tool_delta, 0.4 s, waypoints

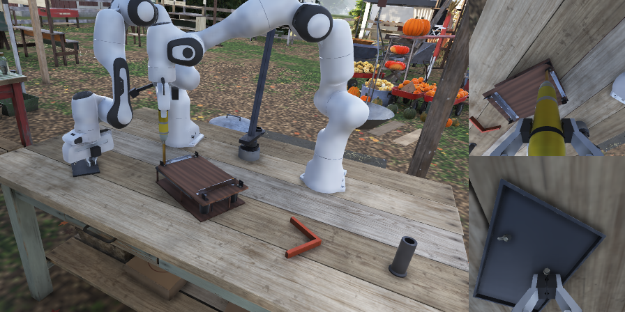R -532 632 1163, 0 100 0, 58 0 82, 2. L -219 361 1069, 2 100 0, -24 1 97, 34. Camera 648, 3 43 90, 100 -8 0

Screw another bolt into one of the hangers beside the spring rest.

R500500500500500500498 L497503497500500500466
